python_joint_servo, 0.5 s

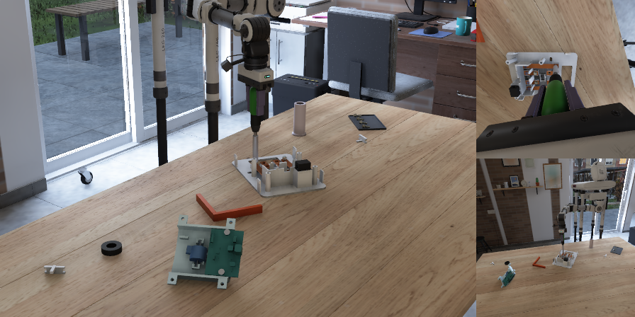R joints 94 96 -94 75 97 -88 89, 576 -513 189, 0 1 -100, -95 32 0, 35. Torso joints 669. Base. Camera 1671 -1985 779, -57 73 -37, 79 62 0
arm.servo_j([1.645, 1.669, -1.637, 1.303, 1.693, -1.535, 1.550])
arm.gripper.move(0.035)
torso.move(0.669)
base.move(0.000, 0.000, 0.000)

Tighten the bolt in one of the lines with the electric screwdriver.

arm.servo_j([1.647, 1.675, -1.642, 1.312, 1.692, -1.524, 1.472])
arm.gripper.move(0.025)
torso.move(0.668)
